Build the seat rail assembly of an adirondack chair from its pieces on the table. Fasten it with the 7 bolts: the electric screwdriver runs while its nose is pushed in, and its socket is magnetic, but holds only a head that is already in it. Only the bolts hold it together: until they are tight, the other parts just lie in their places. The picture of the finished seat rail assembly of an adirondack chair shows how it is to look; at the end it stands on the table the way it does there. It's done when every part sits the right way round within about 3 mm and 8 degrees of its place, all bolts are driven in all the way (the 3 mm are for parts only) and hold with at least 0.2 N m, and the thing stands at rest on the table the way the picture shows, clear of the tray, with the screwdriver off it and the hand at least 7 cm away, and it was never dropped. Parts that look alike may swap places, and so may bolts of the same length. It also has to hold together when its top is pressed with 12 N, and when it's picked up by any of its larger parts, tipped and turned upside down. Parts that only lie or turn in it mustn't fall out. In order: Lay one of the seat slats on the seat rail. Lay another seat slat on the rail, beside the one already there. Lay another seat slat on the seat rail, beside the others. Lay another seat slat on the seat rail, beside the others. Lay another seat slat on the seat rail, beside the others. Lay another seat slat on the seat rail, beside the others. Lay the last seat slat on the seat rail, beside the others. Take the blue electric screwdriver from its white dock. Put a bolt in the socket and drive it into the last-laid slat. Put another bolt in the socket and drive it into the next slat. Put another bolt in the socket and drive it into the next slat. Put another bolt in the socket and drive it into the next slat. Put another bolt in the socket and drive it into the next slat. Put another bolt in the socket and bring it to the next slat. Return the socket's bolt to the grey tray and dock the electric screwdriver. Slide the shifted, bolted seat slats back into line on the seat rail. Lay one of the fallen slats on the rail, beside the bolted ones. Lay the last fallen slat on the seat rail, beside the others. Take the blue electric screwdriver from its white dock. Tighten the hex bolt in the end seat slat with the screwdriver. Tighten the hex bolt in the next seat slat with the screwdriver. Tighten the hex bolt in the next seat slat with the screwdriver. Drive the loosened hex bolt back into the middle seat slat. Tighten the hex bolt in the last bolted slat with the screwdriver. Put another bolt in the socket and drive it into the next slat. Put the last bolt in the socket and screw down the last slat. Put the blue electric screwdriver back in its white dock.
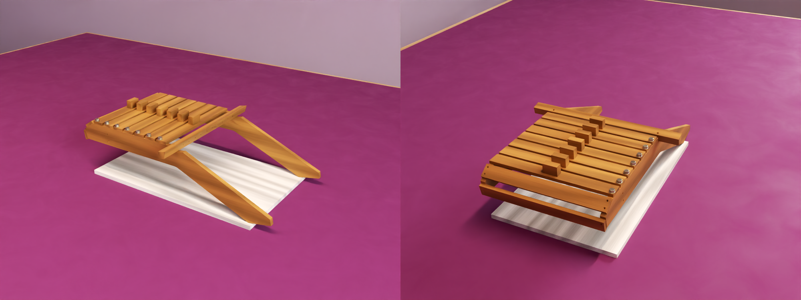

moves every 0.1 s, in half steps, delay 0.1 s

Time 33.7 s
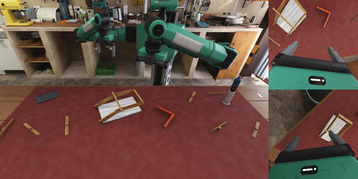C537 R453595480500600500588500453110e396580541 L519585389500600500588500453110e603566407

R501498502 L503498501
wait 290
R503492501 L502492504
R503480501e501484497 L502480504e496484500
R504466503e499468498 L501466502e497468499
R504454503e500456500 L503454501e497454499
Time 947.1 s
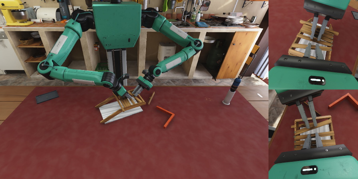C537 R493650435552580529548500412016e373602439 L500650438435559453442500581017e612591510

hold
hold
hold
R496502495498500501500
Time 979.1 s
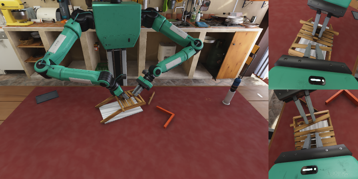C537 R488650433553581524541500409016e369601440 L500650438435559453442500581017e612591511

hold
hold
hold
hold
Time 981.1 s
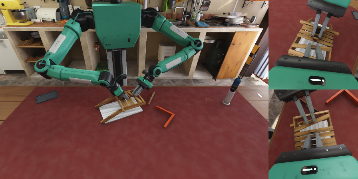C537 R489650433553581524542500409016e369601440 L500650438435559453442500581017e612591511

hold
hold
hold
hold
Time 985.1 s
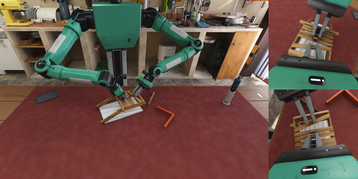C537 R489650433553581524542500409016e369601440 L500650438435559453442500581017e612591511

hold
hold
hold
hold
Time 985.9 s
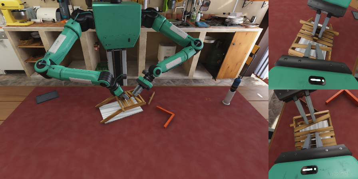C537 R489650433553581525542500409016e369601440 L500650438435560453442500581017e612591510

R501512502 L501508502
R499514503 L501506502
R500516504 L501504502
L501502502
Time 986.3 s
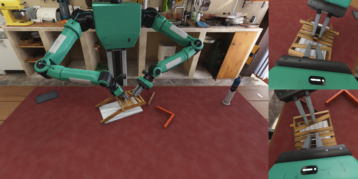C537 R489650433554581524541500409016e369601440 L500650438435560453442500581017e612591510

hold
hold
hold
hold
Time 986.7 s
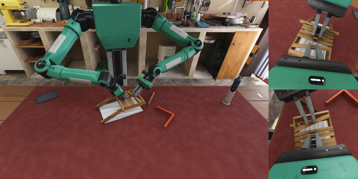C537 R489650433554581524541500409016e369601440 L500650438435561454442500581017e612591510

hold
hold
hold
hold
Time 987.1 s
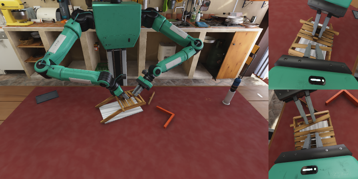C537 R489650433554581524541500409016e369601440 L500650438435561454442500581017e612591510

L497504499502506499500
L495504498502510499500e499472470
L496504500499510498500
L496504500499508498500
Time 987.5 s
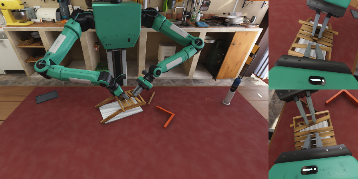C537 R489650433554581524541500409016e369601440 L499650438433561457445500584017e612587507

L495504498499508498500
L493504499501510497500
L493504499501510497500
L493504499500510500500
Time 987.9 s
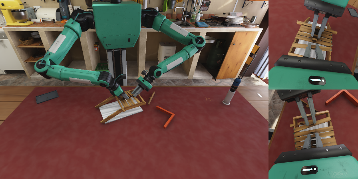C537 R489650433554581524541500409016e369601440 L498650437431561461450500587017e611583502

L495504498500510500500
L494504501499508498500
L494504501499508498500e490468465
L494504501499508498500
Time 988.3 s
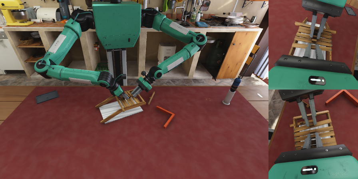C537 R489650433554581524541500409016e369601440 L497650437429560464455500589017e611577497

hold
hold
hold
hold
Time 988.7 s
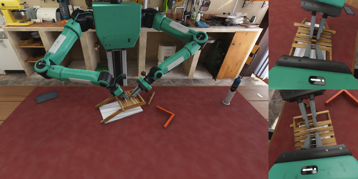C537 R489650433554581524541500409016e369601440 L497650437428560465457500590017e610575495

hold
hold
hold
hold
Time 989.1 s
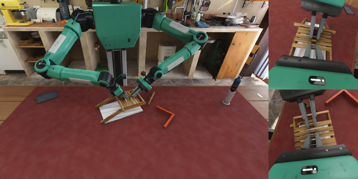C537 R489650433554581524541500409016e369601440 L497650437428560465457500590017e610575495

hold
hold
hold
hold
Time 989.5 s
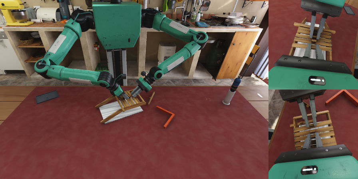C537 R489650433554581524541500409016e369601440 L497650437428560466457500590017e610575495

hold
hold
hold
hold
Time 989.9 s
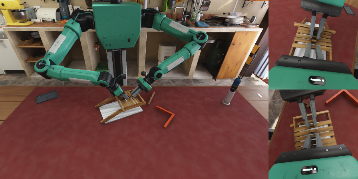C537 R489650433554581524541500409016e369601440 L497650437428560466457500590017e610575495

hold
hold
hold
hold
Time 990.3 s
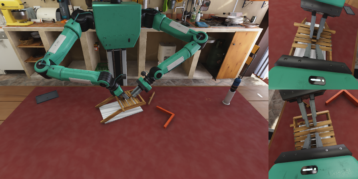C537 R489650433554581524541500409016e369601440 L497650437428560466457500590017e610575495

hold
hold
hold
hold
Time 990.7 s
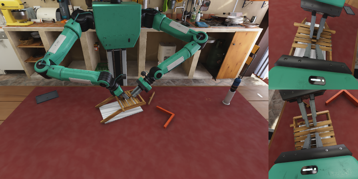C537 R489650433554581524541500409016e369601440 L497650437428560466457500590017e610575495

hold
hold
hold
hold
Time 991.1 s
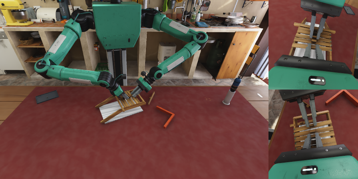C537 R489650433554581524541500409016e369601440 L497650437428560466457500590017e610575495

hold
hold
hold
hold
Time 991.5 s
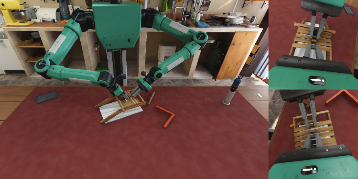C537 R489650433554581524541500409016e369601440 L497650437428560466457500590017e610575495

hold
hold
hold
hold
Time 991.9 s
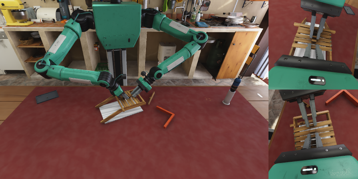C537 R489650433554581524541500409016e369601440 L497650437428560466457500590017e610575495

hold
hold
hold
hold
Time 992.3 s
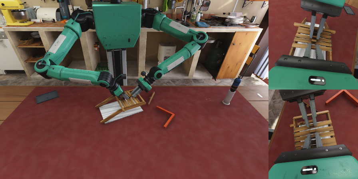C537 R489650433554581524541500409016e369601440 L497650437428560466457500590017e610575495

hold
hold
hold
hold
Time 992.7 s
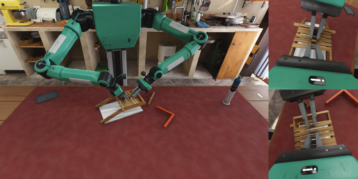C537 R489650433554581524541500409016e369601440 L497650437428560466457500590017e610575495

hold
hold
L496504502
L496504500501504497500
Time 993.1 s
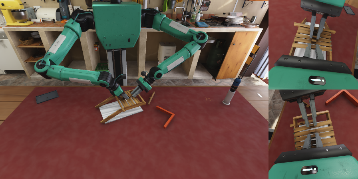C537 R489650433554581524541500409016e369601440 L497650437428561466457500590017e610575495

L496504500501506497500
L496504500500506500500
L496504500500506500500
L496502500499506498500
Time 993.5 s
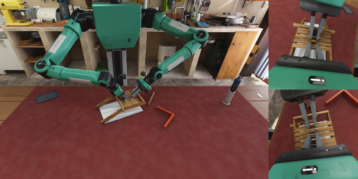C537 R489650433554581524541500409016e369601440 L497650437427560468460500591017e608570490

L496502500
hold
hold
hold
